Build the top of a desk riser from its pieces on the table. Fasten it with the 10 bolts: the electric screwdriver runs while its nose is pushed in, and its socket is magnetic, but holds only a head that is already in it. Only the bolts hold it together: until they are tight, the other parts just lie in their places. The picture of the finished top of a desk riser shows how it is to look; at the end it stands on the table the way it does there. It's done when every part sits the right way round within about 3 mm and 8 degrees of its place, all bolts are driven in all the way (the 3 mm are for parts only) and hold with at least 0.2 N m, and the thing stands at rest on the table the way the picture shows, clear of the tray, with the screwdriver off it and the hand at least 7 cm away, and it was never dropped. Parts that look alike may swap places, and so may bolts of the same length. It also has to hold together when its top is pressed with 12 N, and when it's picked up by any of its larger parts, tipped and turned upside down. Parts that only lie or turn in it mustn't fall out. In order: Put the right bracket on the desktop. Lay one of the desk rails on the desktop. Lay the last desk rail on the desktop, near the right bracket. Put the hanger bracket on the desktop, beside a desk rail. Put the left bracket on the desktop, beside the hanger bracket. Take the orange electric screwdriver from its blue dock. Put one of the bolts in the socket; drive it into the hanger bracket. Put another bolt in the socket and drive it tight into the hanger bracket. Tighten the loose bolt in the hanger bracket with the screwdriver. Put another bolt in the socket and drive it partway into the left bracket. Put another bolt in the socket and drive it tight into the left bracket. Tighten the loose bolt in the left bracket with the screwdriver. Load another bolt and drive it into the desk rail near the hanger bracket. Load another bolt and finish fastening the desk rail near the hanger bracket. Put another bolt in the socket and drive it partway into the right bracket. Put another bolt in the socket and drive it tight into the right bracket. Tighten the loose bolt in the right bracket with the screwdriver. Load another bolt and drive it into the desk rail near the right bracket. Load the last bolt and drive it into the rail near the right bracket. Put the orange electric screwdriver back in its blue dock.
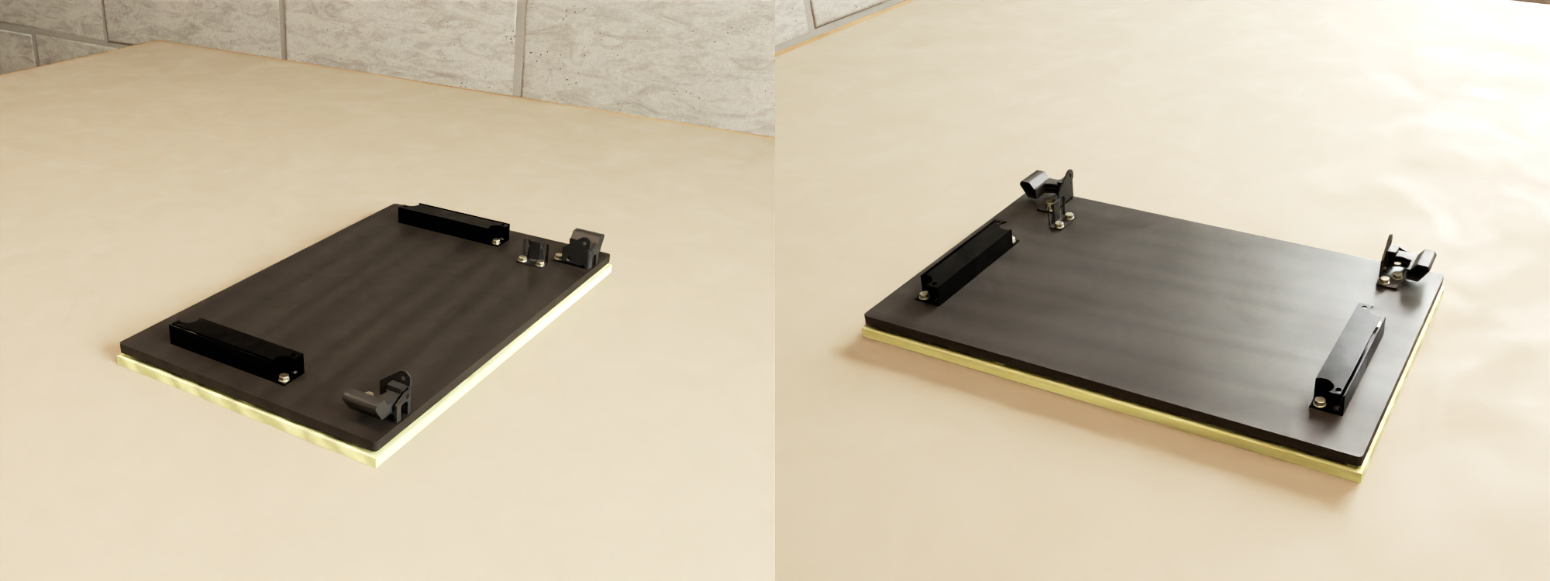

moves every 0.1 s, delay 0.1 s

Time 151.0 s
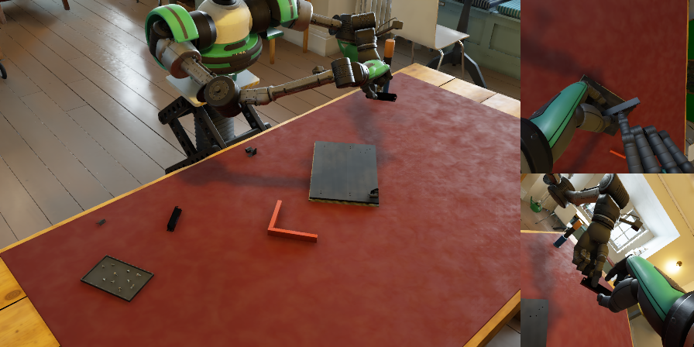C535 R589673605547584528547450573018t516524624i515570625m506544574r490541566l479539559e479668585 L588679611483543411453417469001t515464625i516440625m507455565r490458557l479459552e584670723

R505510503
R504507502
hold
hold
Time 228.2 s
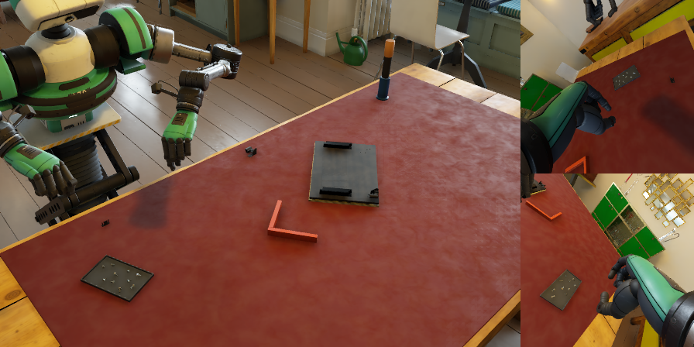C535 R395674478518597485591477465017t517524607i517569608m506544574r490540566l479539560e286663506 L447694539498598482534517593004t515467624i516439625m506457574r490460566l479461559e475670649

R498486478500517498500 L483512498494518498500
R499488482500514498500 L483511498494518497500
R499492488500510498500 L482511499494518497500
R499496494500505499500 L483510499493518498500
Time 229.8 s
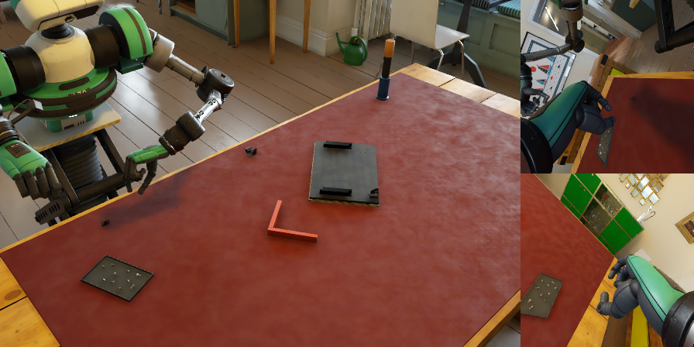C535 R395668468517597481578475443017t517524607i517569608m506544574r490540566l479539560e291664503 L420711535475586456595531506004t515467624i516439625m506457574r490460566l479461559e468687637

L486509498492518499500
L486509498493518498500
L486509498493518498500
L487509498493518499500
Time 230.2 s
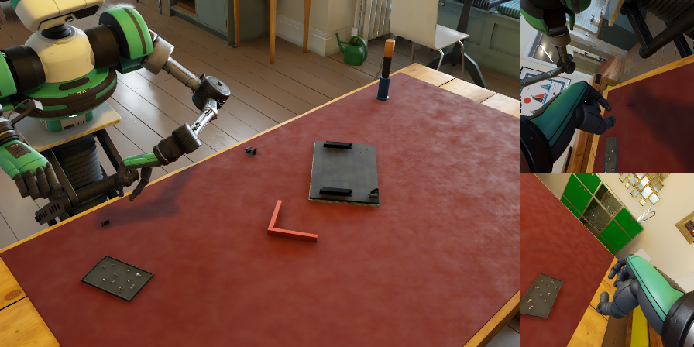C535 R395668468517597481578475443017t517524607i517569608m506544574r490540566l479539560e291664503 L414715534465582454593527478004t515467624i516439625m506457574r490460566l479461559e465690630

L487509499493518499500
L486509499492518498500
L486510498492518498500
L486510497493517499500
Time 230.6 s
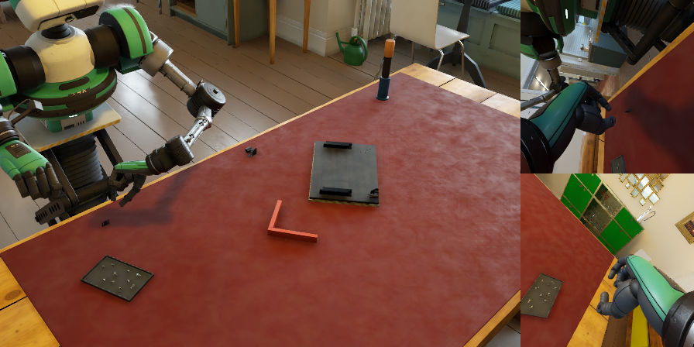C535 R395668468517597481578475443017t517524607i517569608m506544574r490540566l479539560e291664503 L408719534455577456584522451004t515467624i516439625m506457574r490460566l479461559e461692622

L487508497493516499500e493498481
L489507498494514499500
L492505499496510499500
hold
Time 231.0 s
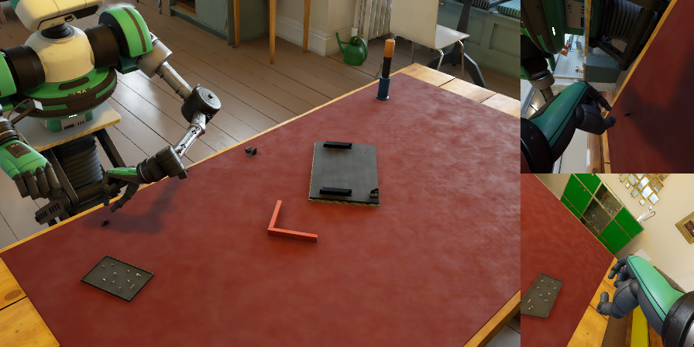C535 R395668468517597481578475443017t517524607i517569608m506544574r490540566l479539560e291664503 L403722533446574460572515432004t515467624i516439625m506457574r490460566l479461559e458692615

hold
L500500500500500500500
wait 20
L500500500
L498506499
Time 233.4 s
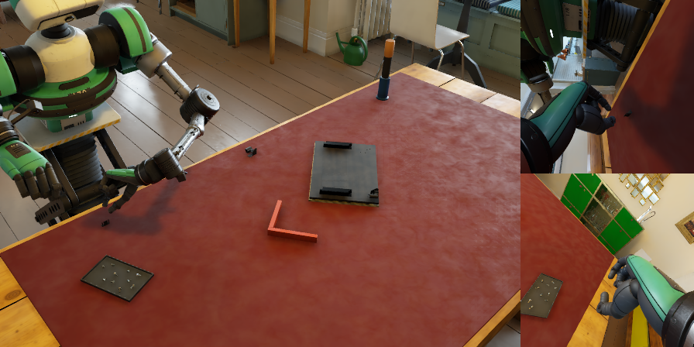C535 R395668468518597481578475443017t517524607i517569608m506544574r490540566l479539560e291664503 L402723533445574460570514430004t515467624i516439625m506457574r490460566l479461559e457692613

L496514497
L494520496
L494522495
L494519496
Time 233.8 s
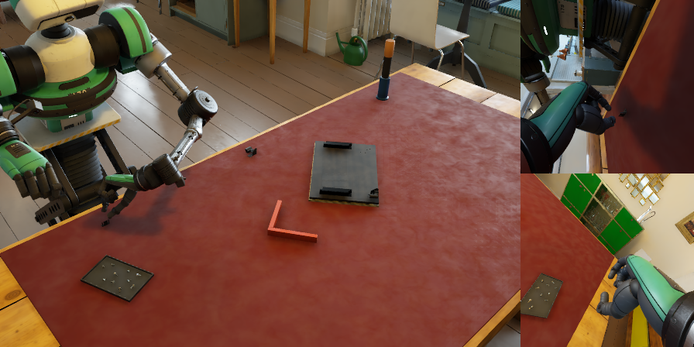C535 R395668468517597481578475443017t517524607i517569608m506544574r490540566l479539560e291664503 L401728532445574460570515430004t515467624i516439625m506457574r490460566l479461559e455694612

L495513497
L497507499
hold
L501500500
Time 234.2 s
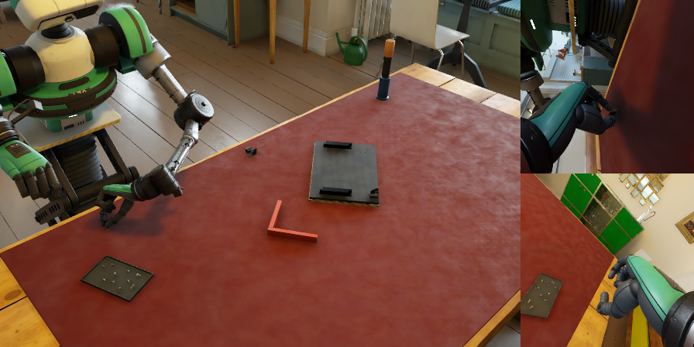C535 R395668468517597481578475443017t517524607i517569608m506544574r490540566l479539560e291664503 L399734530445574460570515430004t515467624i516439625m506457574r490460566l479461559e453696611

hold
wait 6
Lt500499500
Lt500495500i500505500
hold
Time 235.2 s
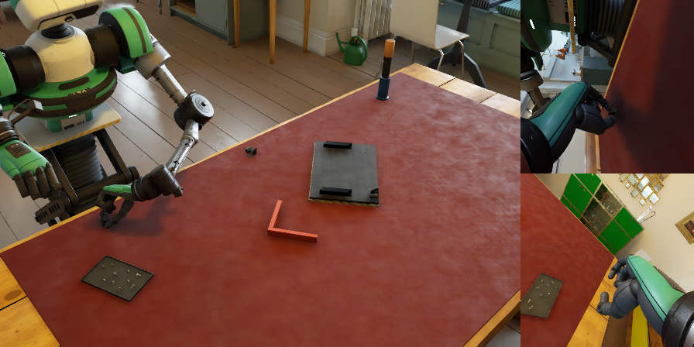C535 R395668468518597481578475443017t517524607i517569608m506544574r490540566l479539560e291664503 L399734530445574460570514430004t515467624i516439625m506457574r490460566l479461559e453696611

Lt500495500i501505500
Lt500495500i501506500
Lt500496500i501505500
Lt500498500
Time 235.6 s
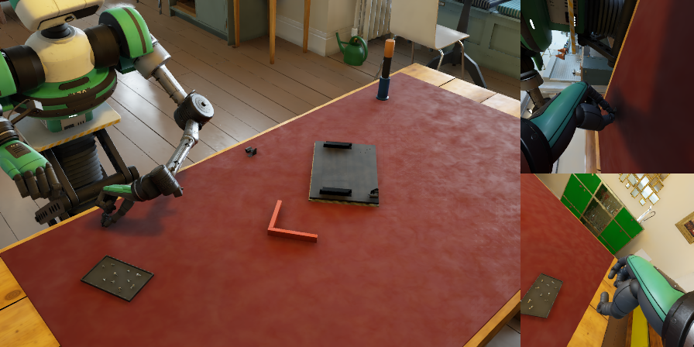C535 R395668468518597481578475443017t517524607i517569608m506544574r490540566l479539560e291664503 L399734530445574460570514430000t515460625i516446626m506457574r490460566l479461559e453696611

Lt501494498i501507498m500500499r500499499l500500499
Lt501492497i501508497m500500497r500500497l500500497
hold
Lt501491497i501508497m500500497r500500497
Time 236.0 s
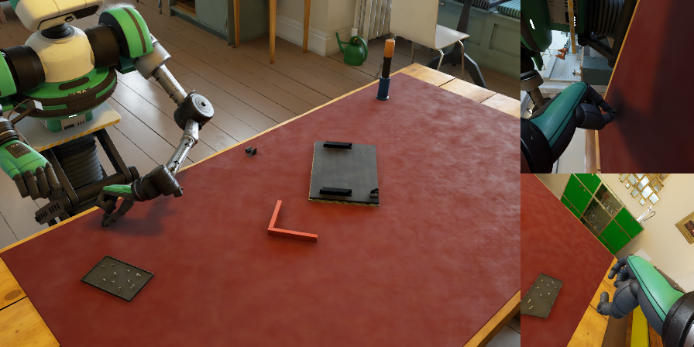C535 R395668468518597481578475443017t517524607i517569608m506544574r490540566l479539560e291664503 L399734530445574460570515430000t515459624i517448626m506457572r490460564l479461558e453696611

L500495500m500500497r500500497l500500498
L499488500t501492498m500500497r500500497l500499498
L500481500m500500497r500500497l500499498
L500476500m500500497r500500497l500499498
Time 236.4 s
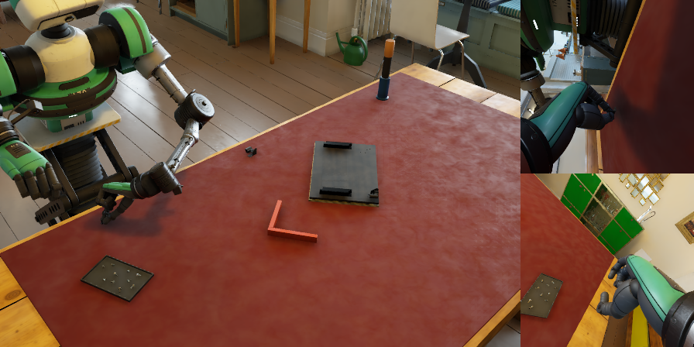C535 R395668468518597481578475443017t517524607i517569608m506544574r490540566l479539560e291664503 L399731530445574460570514430000t515459624i516447626m506457568r490460561l479460555e453695611

L500476500m500500497r500499498l500499498e508492498
L499480500m500499498l500499498
L499488500r500499499
L500495500m500499499r499499499
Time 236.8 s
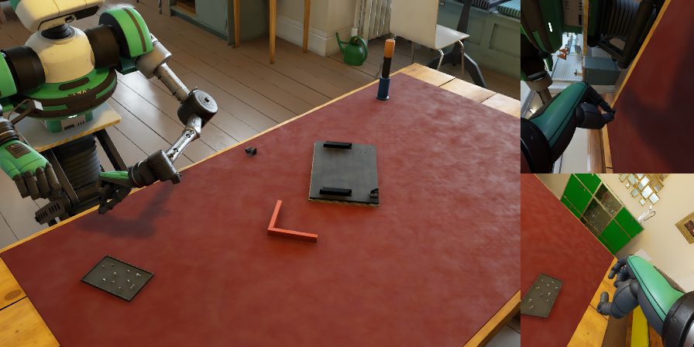C535 R395668468518597481578475443017t517524607i517569608m506544574r490540566l479539560e291664503 L399722530446574460570514430000t515459624i516447626m506456565r490459558l479459553e456692610

hold
Lr500499499
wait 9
B500501500
B500508500
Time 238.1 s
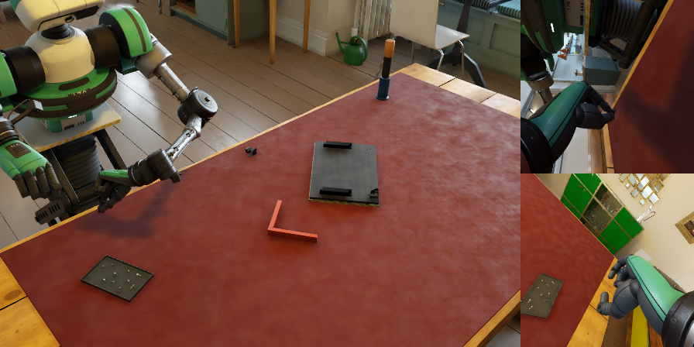C535 R395668468518597481578475443017t517524607i517569608m506544574r490540566l479539560e291664503 L399721530445574460570515430000t515459624i516447626m506455564r490458557l478459552e456692610

B500518500
L502499502500500500500 B500528500
B500538500
Lt501492497 B500547500
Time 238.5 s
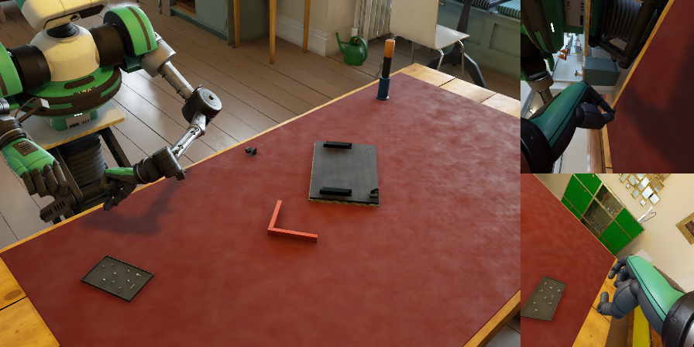C535 R399668472518597481578475443017t517524607i517569608m506544574r490540566l479539560e296664507 L403722534446574461570514430000t515459624i516447626m506455564r490458557l478459552e461692614

B500554500
B500560500
R501499501 B500565500
B500567500
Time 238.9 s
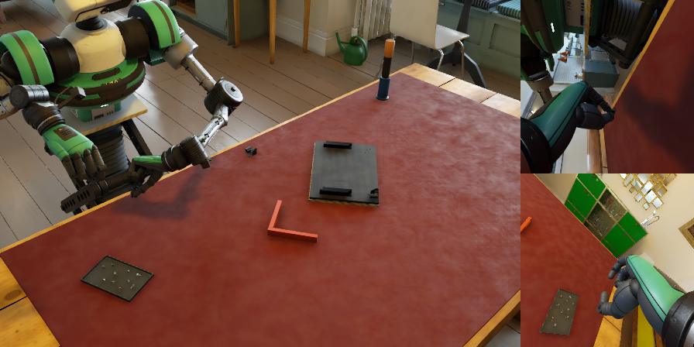C535 R416668487518597481578475443017t517524607i517569608m506544574r490540566l479539560e312664522 L420721549446574461570514430000t515458624i516447626m506455564r490458557l478459552e477692629

B500568500
B500567500
B500564500
B500559500
